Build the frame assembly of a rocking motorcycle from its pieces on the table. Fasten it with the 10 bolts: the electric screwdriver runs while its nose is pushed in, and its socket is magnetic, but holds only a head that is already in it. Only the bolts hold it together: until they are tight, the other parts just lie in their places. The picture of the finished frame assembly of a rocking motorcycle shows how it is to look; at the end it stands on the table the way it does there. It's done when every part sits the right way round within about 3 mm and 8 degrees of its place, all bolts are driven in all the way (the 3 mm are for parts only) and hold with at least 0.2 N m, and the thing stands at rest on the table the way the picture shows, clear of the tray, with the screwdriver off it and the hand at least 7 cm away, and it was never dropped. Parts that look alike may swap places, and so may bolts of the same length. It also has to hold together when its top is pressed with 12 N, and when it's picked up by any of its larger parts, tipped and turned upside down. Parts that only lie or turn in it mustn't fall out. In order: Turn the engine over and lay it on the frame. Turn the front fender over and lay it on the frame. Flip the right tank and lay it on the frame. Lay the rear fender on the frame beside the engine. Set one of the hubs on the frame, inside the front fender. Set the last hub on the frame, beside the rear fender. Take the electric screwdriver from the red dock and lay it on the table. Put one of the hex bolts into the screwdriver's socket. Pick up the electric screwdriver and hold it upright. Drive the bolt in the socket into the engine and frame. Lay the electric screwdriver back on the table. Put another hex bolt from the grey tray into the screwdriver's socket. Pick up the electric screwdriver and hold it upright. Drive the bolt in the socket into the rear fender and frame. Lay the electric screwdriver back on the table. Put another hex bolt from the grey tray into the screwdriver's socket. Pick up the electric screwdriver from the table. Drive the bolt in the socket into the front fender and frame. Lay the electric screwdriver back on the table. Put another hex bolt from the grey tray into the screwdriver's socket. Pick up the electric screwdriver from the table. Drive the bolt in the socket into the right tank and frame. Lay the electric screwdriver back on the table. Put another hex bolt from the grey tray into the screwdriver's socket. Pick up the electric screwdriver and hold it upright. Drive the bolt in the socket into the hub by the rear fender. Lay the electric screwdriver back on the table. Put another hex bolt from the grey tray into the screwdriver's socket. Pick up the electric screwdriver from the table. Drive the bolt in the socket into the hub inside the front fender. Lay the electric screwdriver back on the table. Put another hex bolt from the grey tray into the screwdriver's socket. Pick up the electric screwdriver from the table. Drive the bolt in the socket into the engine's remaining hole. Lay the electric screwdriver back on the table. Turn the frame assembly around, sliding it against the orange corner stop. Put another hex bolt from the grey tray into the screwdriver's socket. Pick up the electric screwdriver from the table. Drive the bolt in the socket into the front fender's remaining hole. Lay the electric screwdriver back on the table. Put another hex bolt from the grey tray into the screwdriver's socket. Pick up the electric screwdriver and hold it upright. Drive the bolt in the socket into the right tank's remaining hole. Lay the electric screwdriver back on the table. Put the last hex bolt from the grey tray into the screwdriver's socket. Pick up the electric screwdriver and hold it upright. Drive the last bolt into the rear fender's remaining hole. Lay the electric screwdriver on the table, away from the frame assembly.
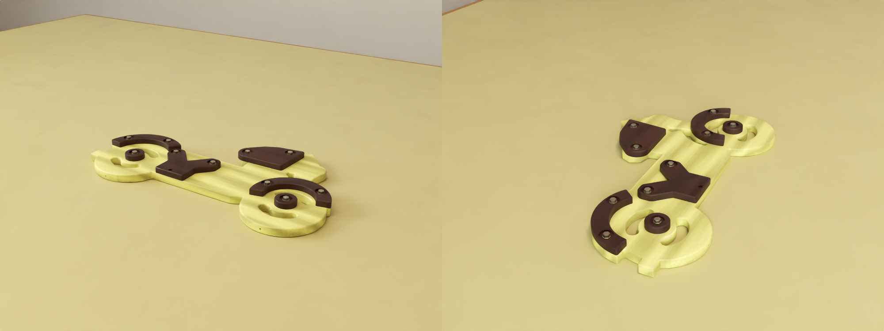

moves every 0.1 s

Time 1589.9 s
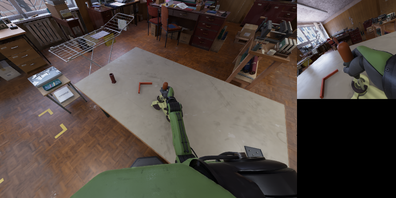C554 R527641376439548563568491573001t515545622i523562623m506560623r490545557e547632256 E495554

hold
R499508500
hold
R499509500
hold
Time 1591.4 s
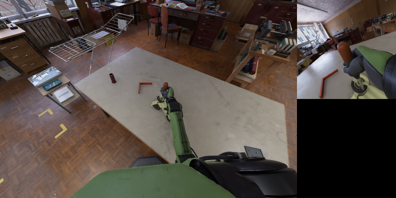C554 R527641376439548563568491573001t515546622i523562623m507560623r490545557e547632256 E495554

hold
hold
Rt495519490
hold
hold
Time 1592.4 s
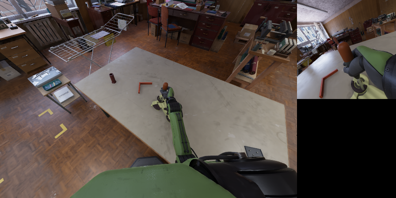C554 R527641376439548563568491573000t515546621i523562623m507560623r490545557e547632256 E495554

hold
hold
R499509500
hold
R501510500
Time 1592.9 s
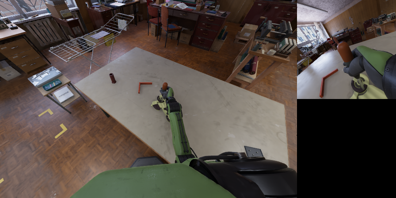C554 R527641376439549563568491573001t515546622i524563623m507560623r490545557e547632256 E495554

hold
hold
R500509499
Rt496519490
hold
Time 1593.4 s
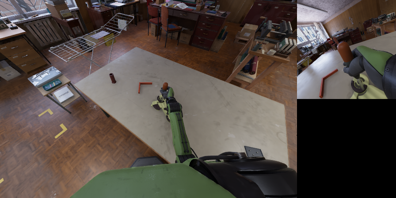C554 R527641376439548563568491573001t515546622i523563623m507560623r490545557e547632256 E495554

hold
hold
hold
hold
hold
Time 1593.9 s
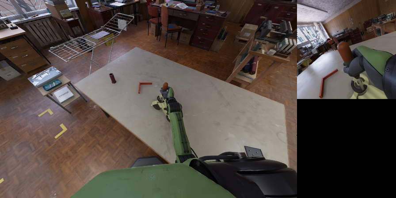C554 R527641376439548563568491573000t515546621i523563623m507560623r490545557e547632256 E495554

hold
hold
hold
hold
hold
Rt495518491
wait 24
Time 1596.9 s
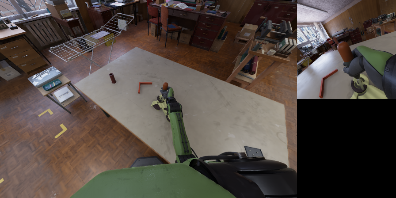C554 R527641376439548563568491573001t515546621i523563623m507560623r490545557e547632256 E495554

hold
hold
R499508500
R498506501499500499500
R497504502498499499500
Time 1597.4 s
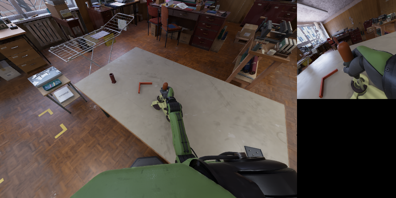C554 R527641376440549563568490573001t515546621i523563623m507560623r490545557e547632256 E495554

R498504504496500499500
R499505505495500500500
R500505507494501501500
R500505507493501501500
R500505508493501501500
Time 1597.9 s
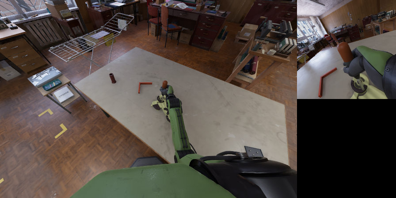C554 R527641379440555558568497573001t515546622i523563623m507560623r490545557e546631261 E495554

R501505508493501501500
R501505508493501501500
R501506507493501501500
R501506507493501501500
R501506508493501501500
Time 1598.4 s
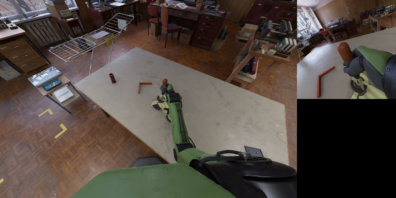C554 R527642383440560554570505572001t515546622i523563623m507560623r490545557e546629268 E495554

R501506508493501501500
R501506508493501501500
R501507508492501501500
R501507508492501501500
R501507508493501500500
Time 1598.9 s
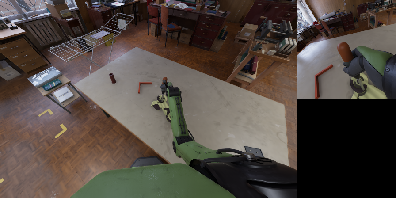C554 R528643387441565547571514569001t515546622i523563623m507560623r490545557e545626275 E495554

R501507508493501500500
R501507507493502501500
R501507505494502501500
R501507504495501500500
R501505504495501500500
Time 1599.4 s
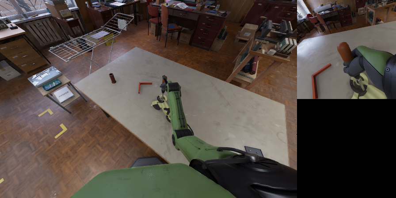C554 R528644391442570541572522566001t515546622i523563623m507560623r490545557e545623282 E495554

R501499503
R501493502
R501487504
R501483506
R501488504
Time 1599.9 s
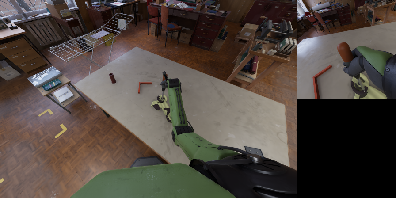C554 R528640393442571540573523564001t515546622i523562623m507560623r490545557e544621286 E495554

hold
hold
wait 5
Rt496518492
hold
Rt496519491
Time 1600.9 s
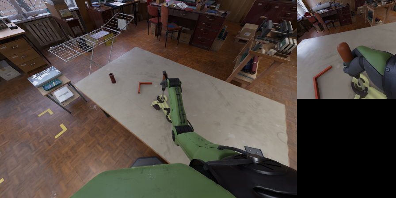C554 R528639393442571540573523564001t515545622i523562623m507560623r490545557e544620286 E495554

hold
hold
hold
hold
Rt497519491
hold
hold
hold
hold
hold
hold
Rt497520490
hold
Rt497519491
hold
hold
hold
hold
hold
hold
hold
hold
hold
hold
hold
Rt498519491
hold
hold
Rt498520490
hold
hold
Rt498519491
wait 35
Rt499519491
hold
Rt499520490m499491495
hold
hold
Rt498519491
hold
hold
R500494500
R500486500
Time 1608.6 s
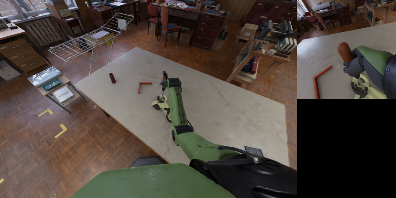C554 R528639393442571540573524564001t515546622i523562623m507560623r490545557e544620286 E495554

R500480500501500500500
R501481499504500500500
R501487499506500500500
R501494499
hold
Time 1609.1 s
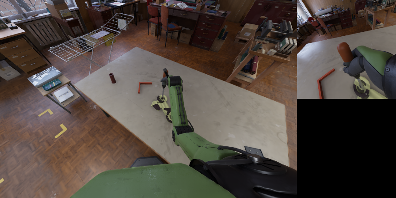C554 R528632393442568544573520566001t515546622i523562623m507560623r490545557e545620286 E495554

R500498500
hold
hold
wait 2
R500502500
R500507500e500508500
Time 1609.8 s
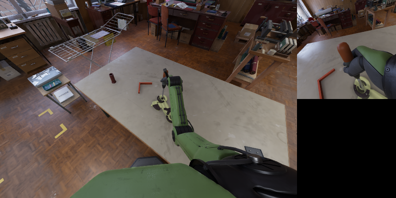C554 R528633393441568544573520566001t515546622i523562623m507560623r490545557e545620286 E495554

R501511499e500513500
R501508499
hold
hold
hold
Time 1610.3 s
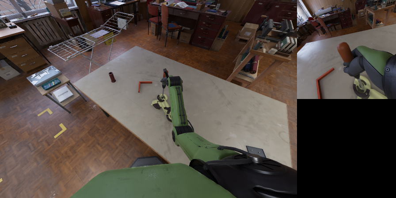C554 R528632393442568544573520566001t515546622i523562623m507560623r490545557e545621286 E495554

hold
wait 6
R503498499500500499500
R512495498500501498500
R523492496499503496500
R534494493497504494500
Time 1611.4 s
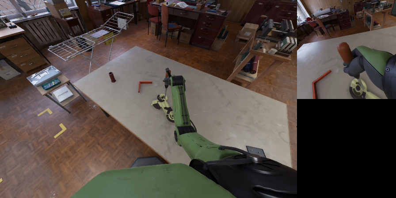C554 R533631392444570545575518564001t515546622i523562623m507560623r490545557e548620286 E495554

R542499491495505493500
R546503489493506492500
R548505487492507492500
R547507484491507492500
R546508483490507492500
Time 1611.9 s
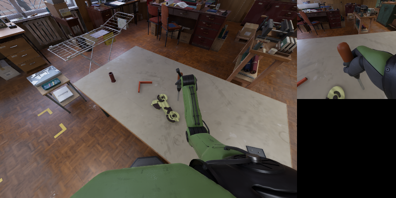C554 R559634386460583540584515552001t515546622i523562623m507560623r490545557e561619285 E495554

R546508482488507492500i500496500
R546509482487508493500
R545510481486509494500
R544511479486509495500
R541512478486510495500
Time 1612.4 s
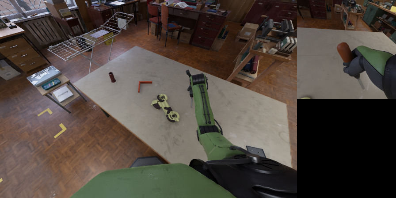C554 R582640376475594524592516535001t515546622i524563624m507560623r490545557e573616285 E495554

R540513478485510496500
R539512478485510497500
R539511477485511497500
R539510475486511497500
R540509475486511497500
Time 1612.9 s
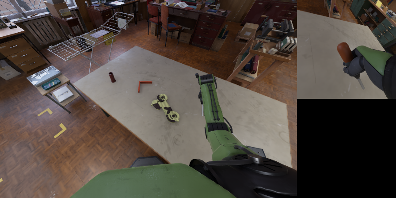C554 R602648364482598503598518512001t515546622i524563624m507560623r490545557e581611286 E495554

R541509473487512497500
R540508472487512497500
R540508470488512497500t499519491
R540508470489511497500
R540508468489511497500t499520490i499494498
